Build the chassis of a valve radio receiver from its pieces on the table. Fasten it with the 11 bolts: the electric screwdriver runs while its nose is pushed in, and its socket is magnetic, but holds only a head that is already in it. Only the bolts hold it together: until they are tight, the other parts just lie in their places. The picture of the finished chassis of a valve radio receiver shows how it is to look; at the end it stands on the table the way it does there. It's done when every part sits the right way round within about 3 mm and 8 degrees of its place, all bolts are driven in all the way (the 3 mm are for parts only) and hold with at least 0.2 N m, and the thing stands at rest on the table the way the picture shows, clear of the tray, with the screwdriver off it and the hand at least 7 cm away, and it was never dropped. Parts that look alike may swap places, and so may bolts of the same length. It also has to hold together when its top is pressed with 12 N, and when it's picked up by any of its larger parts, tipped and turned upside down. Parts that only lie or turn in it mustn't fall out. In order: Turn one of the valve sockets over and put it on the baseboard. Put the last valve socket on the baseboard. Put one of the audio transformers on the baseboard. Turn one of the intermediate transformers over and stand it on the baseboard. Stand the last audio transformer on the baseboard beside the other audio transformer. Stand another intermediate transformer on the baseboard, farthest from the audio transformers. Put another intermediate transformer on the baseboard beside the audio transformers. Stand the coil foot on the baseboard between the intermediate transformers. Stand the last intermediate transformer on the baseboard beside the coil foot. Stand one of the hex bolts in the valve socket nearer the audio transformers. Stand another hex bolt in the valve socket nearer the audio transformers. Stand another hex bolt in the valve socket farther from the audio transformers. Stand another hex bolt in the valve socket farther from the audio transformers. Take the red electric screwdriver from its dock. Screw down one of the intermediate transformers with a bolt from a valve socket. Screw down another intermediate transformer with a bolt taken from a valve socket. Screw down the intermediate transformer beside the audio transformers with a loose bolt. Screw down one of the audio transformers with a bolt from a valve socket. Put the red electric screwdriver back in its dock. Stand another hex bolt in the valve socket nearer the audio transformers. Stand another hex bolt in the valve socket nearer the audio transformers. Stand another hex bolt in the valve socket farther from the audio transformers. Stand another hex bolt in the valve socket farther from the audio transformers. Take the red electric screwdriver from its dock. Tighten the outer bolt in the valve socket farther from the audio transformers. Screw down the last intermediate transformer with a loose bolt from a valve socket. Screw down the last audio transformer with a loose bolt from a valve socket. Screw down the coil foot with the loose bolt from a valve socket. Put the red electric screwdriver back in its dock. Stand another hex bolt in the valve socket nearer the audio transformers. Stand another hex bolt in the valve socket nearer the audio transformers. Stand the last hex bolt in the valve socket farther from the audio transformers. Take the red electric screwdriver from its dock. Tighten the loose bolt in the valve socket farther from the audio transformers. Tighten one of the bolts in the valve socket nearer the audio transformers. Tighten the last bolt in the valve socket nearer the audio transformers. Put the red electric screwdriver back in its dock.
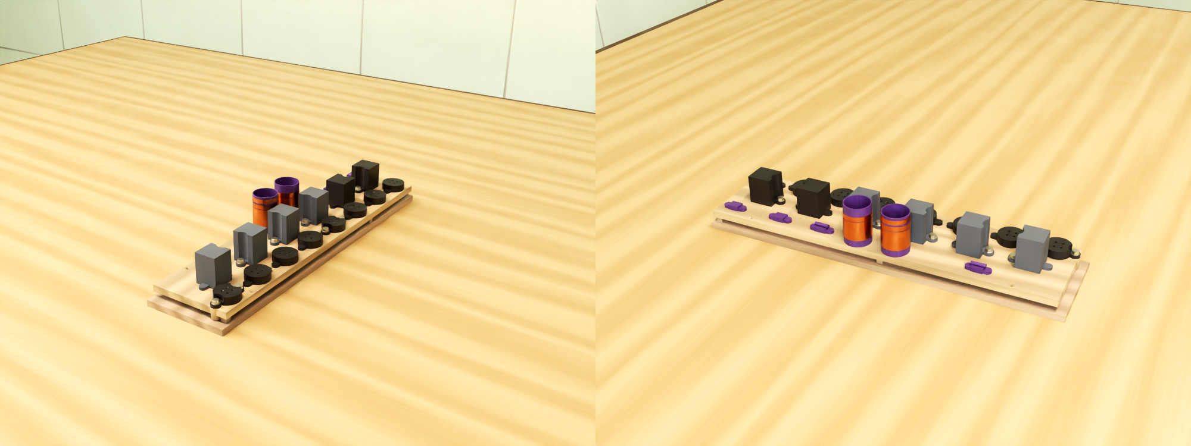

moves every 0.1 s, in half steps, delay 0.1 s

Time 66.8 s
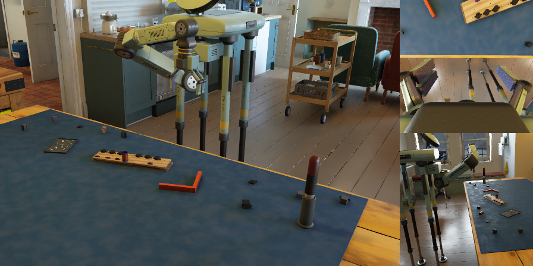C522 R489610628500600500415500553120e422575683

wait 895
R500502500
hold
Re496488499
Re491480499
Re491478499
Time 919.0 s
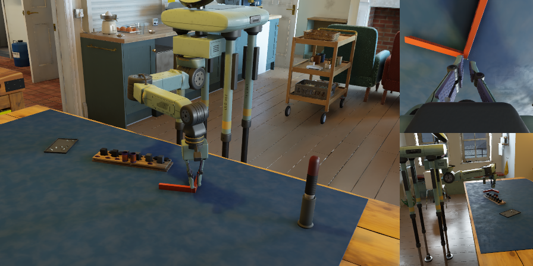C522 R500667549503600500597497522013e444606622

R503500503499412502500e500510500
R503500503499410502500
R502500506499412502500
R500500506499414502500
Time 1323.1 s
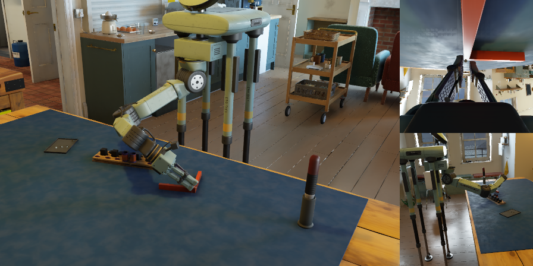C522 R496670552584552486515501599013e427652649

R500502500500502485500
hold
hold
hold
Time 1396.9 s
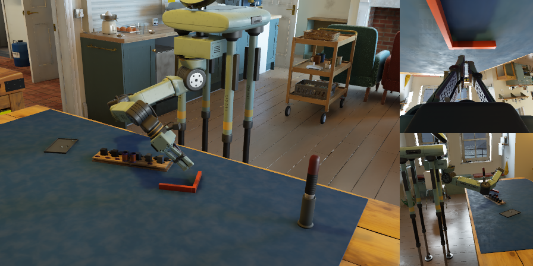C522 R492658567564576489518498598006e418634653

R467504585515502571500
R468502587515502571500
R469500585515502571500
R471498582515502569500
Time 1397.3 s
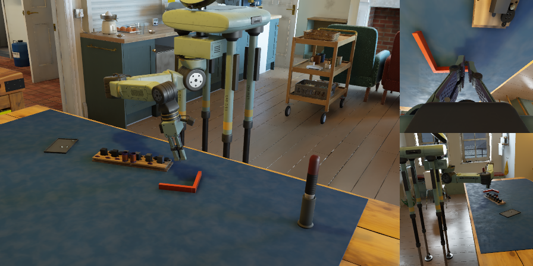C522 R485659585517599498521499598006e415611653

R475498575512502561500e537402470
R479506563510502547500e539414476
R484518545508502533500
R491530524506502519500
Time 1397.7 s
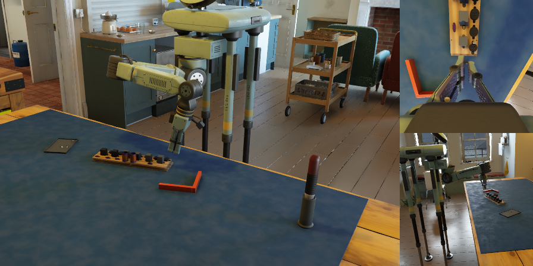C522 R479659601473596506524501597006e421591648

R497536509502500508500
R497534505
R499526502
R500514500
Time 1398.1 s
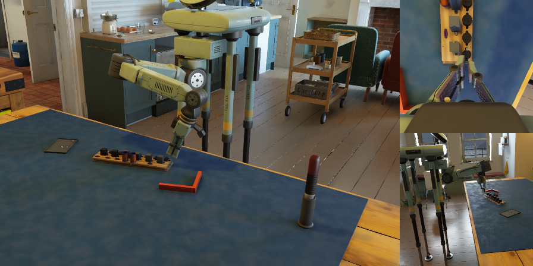C522 R478666605464593508524501597006e423591645

hold
hold
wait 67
R501502502
R501504502
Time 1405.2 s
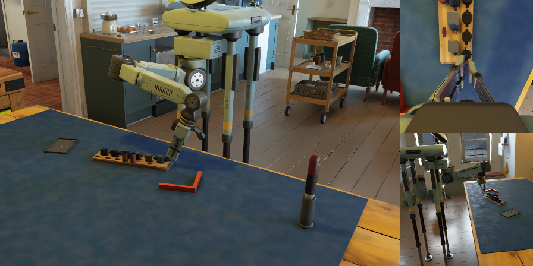C522 R478668605465593508524501597006e423592645

R502504501
R502504499
R500504500
R499504498
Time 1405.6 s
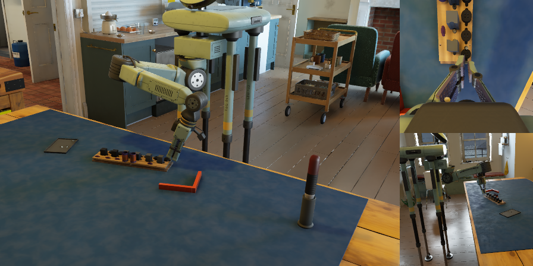C522 R478669605465593508524501597006e423592645

R499506498
R500506500
R500500500
hold
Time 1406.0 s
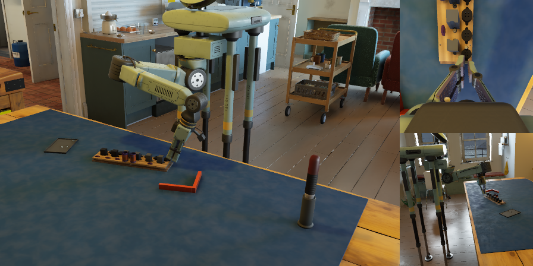C522 R478669605465593508524501597006e424592644

hold
hold
hold
hold
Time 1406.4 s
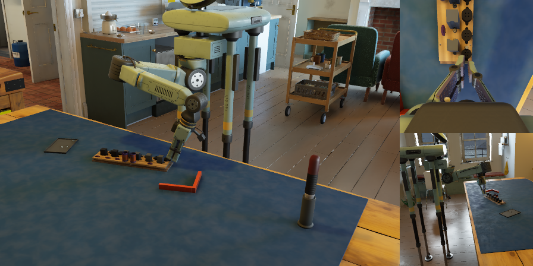C522 R478669605465593508524501597006e424592644

hold
hold
hold
hold
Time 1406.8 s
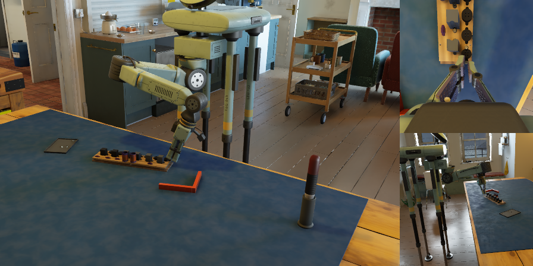C522 R478669605465593508524501597006e424592644

R499500502
R497498503
R498498501
R499500498
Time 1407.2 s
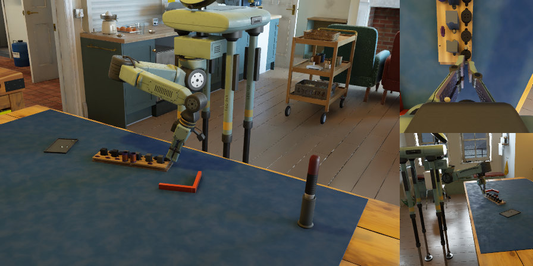C522 R478669605465593508524501597006e423592645

R499504498
R500506500
hold
R502502499
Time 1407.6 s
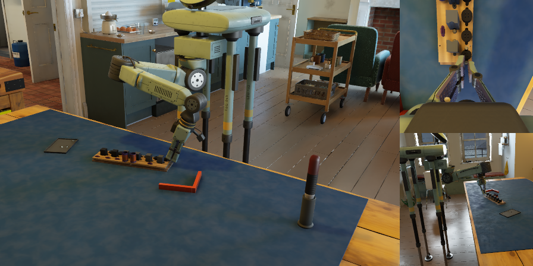C522 R478670605465593508524501597006e423593645

R502502499
hold
R500504500
hold
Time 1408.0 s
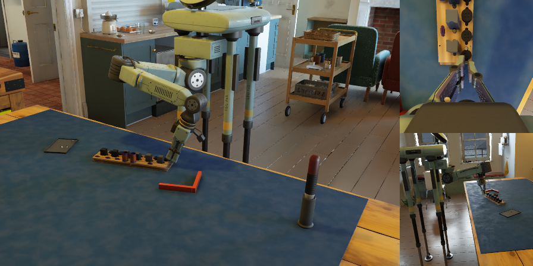C522 R478670605464593508524501597006e423593644

R500504500
hold
hold
hold
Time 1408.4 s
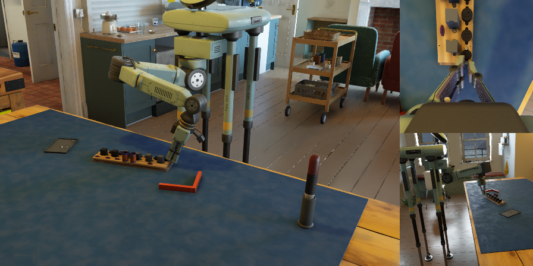C522 R478671605465593508524501597006e423593644

hold
hold
hold
R500500500500500500503
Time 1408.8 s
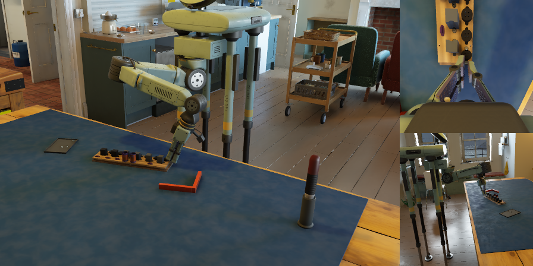C522 R478671605465593508524501597006e423593644

hold
hold
R500500500
hold
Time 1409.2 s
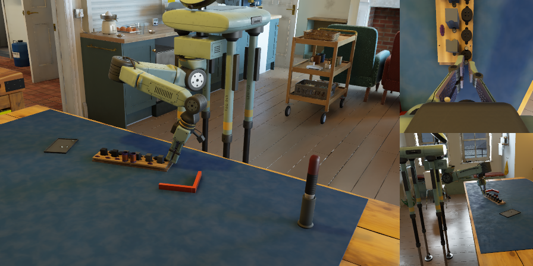C522 R478671605465593508524501597009e423593644

R500494500
R498488501
R499484502
R501484502
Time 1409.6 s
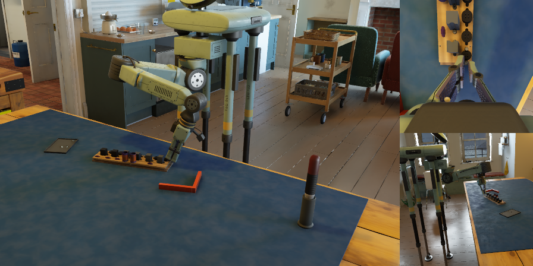C522 R477669605465593508524501597009e423592645

hold
R500496500
R500500500
hold
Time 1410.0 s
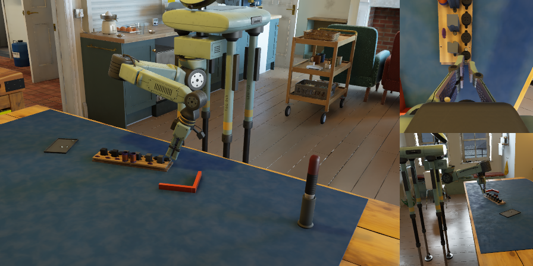C522 R478667605465593508524501597009e423591645

hold
hold
hold
hold
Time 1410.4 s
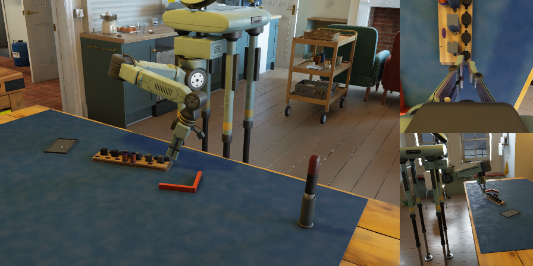C522 R478667605465593508524501597009e423591645

hold
hold
hold
hold
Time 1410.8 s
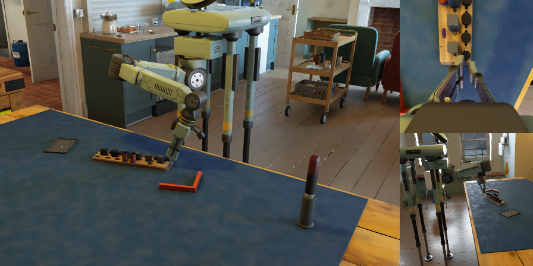C522 R478667605465593508524501597009e423591645

hold
hold
hold
hold
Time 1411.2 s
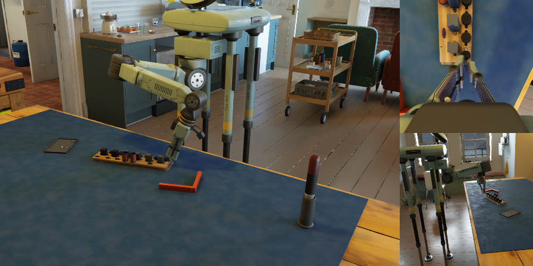C522 R478667605465593508524501597009e423591645

hold
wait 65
R500498500
R500490500
R501482502
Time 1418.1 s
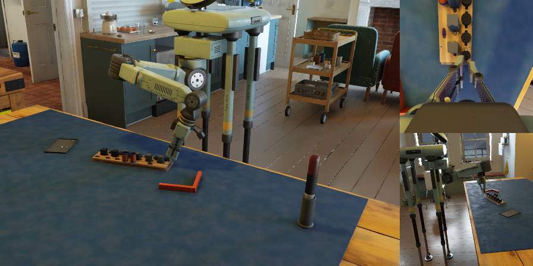C522 R478667605465593508524501597009e423591645

R501478502
R500480500
R498488499
hold
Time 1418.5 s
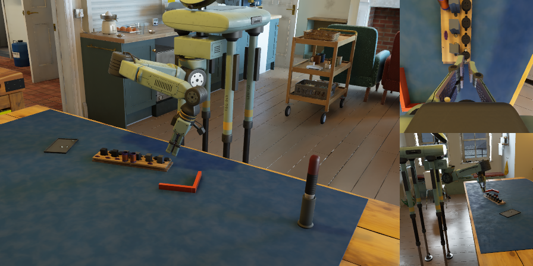C522 R478663605465593508524501597009e423589646

R500498500
hold
R500500500
hold
B500501500
B501504500
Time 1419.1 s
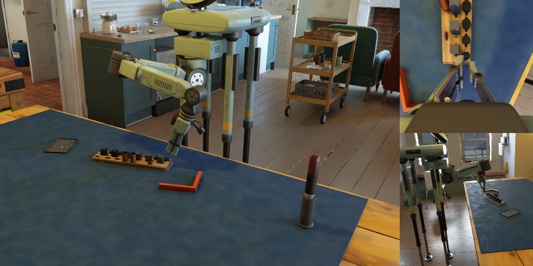C522 R478662605465593508524501597009e423589646

B501509500
B502515501
B502521501
B503525501
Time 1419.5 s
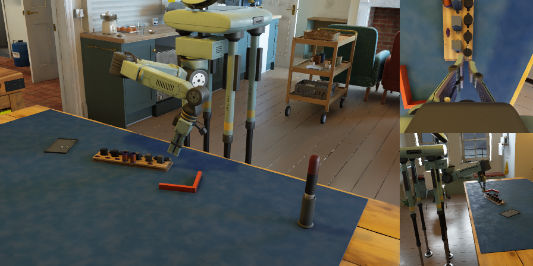C522 R480662603465593508524501597009e426589644

B503529500
B504533501
B504535501
B505538501
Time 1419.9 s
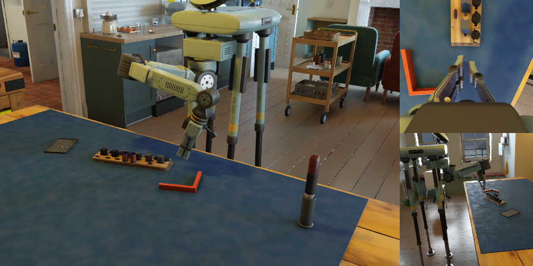C522 R490662595465593508524501597009e436589636

B505540501
B505542501
B505542501
B505543501
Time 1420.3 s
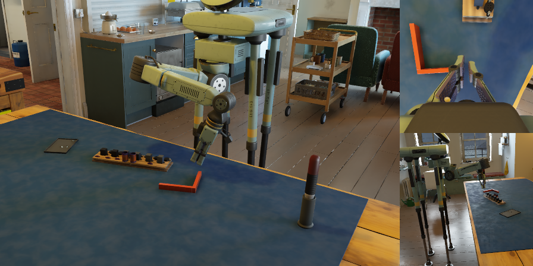C522 R504663584465593508523501597009e450589625

B505542502
B505541502
B504537501
B504534501
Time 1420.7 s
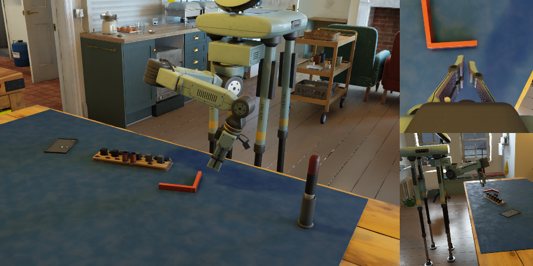C522 R520663571464593508523501597009e465589612

B504531501
B503527501
B503523500
B502519500
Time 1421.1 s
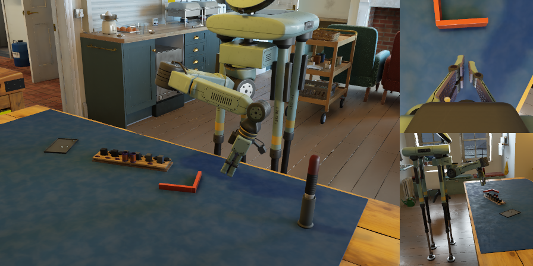C522 R531663563464593508522501597009e476589603

B502514500
B501509501
hold
hold
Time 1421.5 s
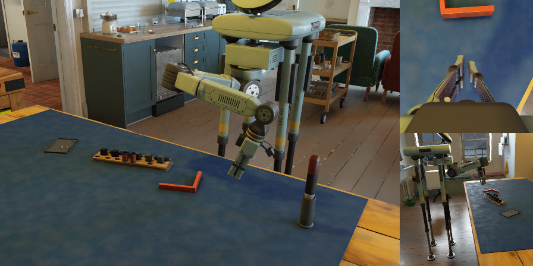C522 R536663559464593507522501597009e481589599

hold
hold
hold
hold
hold
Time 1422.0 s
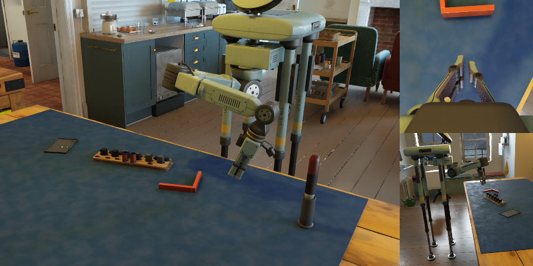C522 R536663559464593507522501597009e481589599

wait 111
R500492500
R500476500
R499452498
R499430498
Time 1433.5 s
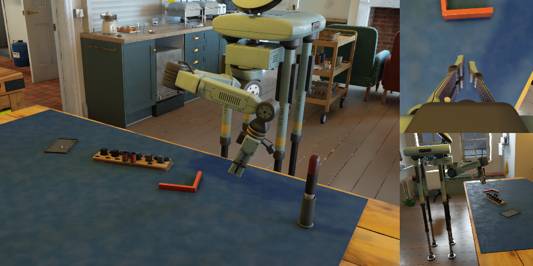C522 R536657558465593507522501597009e481586600

R499414498
R503402495
R512398486499500498540
R532402474498500494540
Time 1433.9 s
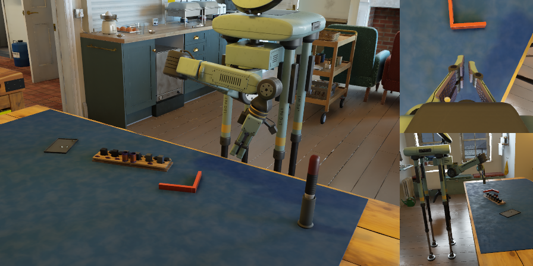C522 R537639557465593507522501597009e482579603

R549418462498500492540
R559432446497500490540
R563446439496500489532
R565452438496500487500
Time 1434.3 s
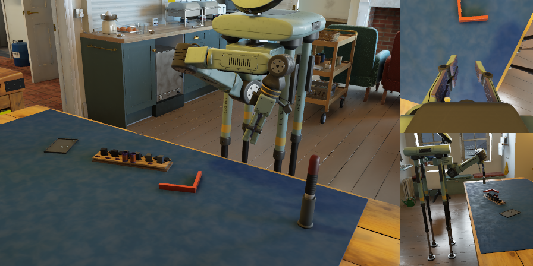C522 R547622548471596505522502597042e490572599

R567452438496500487500
R564454436494498487500
R565454432494498487500
R562454431494500487500
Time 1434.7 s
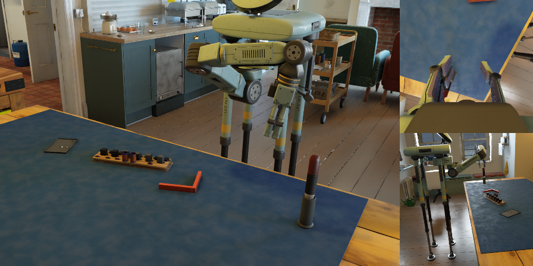C522 R561611534481598502522502598060e502570589

R563456433493500485500
R566456434493500485500
R566458434494500487500
R562464437493500490500
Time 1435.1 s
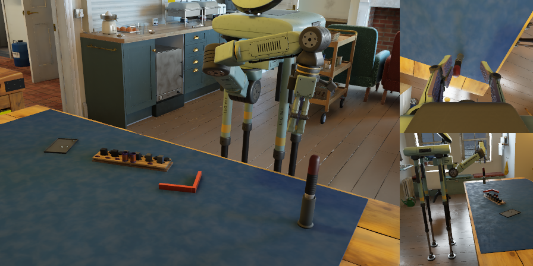C522 R575601520492600499523503597060e517569581

R555484446493498490500
R538512461495498491500
R523534474496500495500
R511544488
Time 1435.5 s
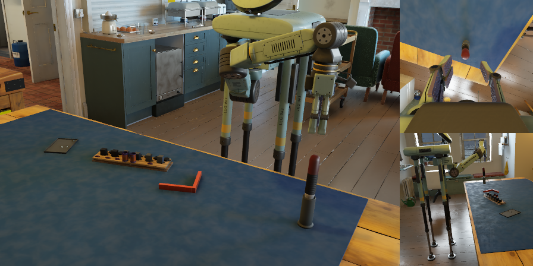C522 R586599510498600496522504597060e530570575

R506548498
R502550499
R499546498
R499538498
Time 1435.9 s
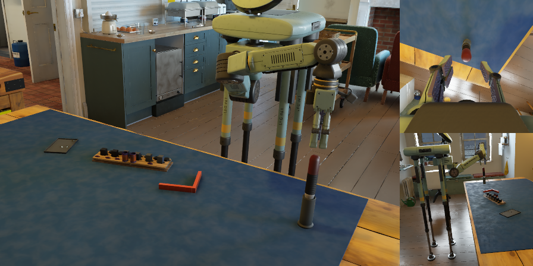C522 R587610509499600495522505597060e527574574

R502526499
R502512499
hold
hold
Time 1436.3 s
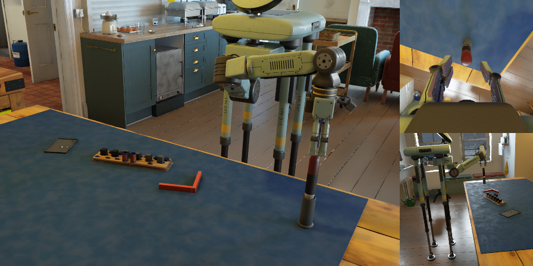C522 R587614509499600495522505597060e526577573

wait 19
R500508500
R500524500
R499546498
R501566496
R499578496
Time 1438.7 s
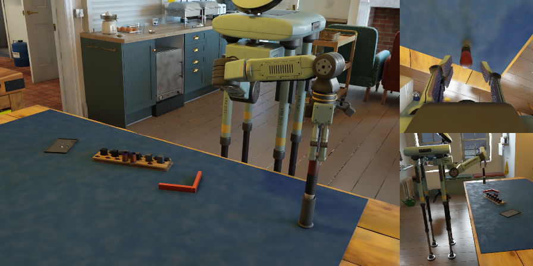C522 R587620509499600495522505597060e524579572

R499580498
R499568498
R499548496
R499526496
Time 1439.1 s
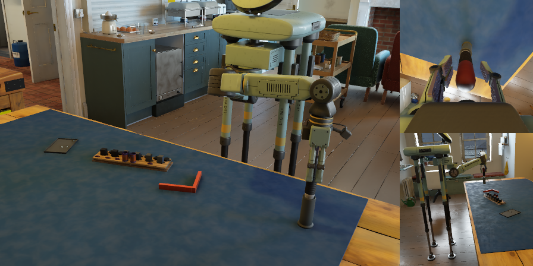C522 R587636508499600495522505597060e521586571

R499510498
hold
hold
R500500500500500500460
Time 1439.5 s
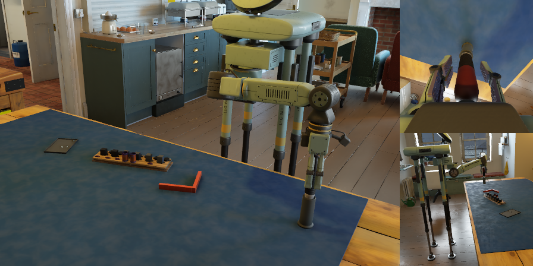C522 R587640507499600495522505597060e521588570

R500500500500500500460
R500500500500500500460
R500500500500500500460
R500500500500500500460
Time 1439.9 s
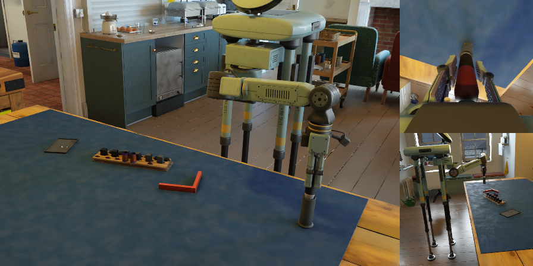C522 R587640507499600495522505597036e520588570

hold
hold
hold
hold
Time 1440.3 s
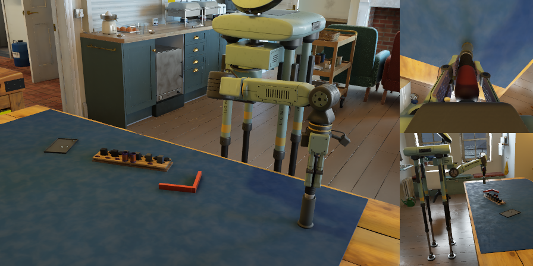C522 R587640507499600495522505597030e520588570

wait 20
R500498500
R499486498502500499500
R501470498
R501448498504500499500
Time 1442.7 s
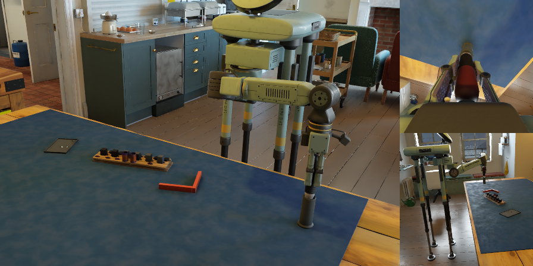C522 R587638507499600496522504597030e521588570

R501430496506500498500
R501418496
R499416498502500499500
R499408502
